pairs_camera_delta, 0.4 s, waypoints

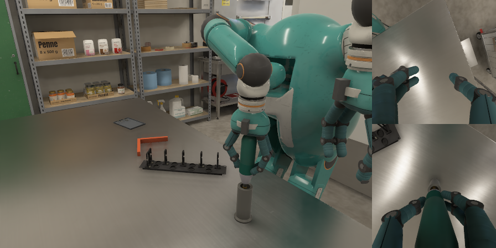R 150 101 667, 2 92 39, 88 18 -45, 27, tips 0 -22 145, 12 21 146, -12 22 146. L 263 58 436, 2 93 36, 2 36 -93, 60, tips 0 39 146, 12 -37 147, -12 -38 147. Base. Camera 1259, -2 -93 -36

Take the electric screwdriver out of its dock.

R: position x=-3 y=-54 z=-22 rotation rx=+0.0 ry=+0.1 rz=+0.0 grip=-15 thumb thumb_x=+0 thumb_y=+28 thumb_z=-13 index index_x=+0 index_y=-22 index_z=-9 middle middle_x=+0 middle_y=-22 middle_z=-8 | L: position x=+0 y=+0 z=+0 grip=+1 thumb thumb_x=+0 thumb_y=+0 thumb_z=+0 index index_x=+0 index_y=+0 index_z=+0 middle middle_x=+0 middle_y=+0 middle_z=+0 | base forward=+0 left=+0 turn_left=+0.0
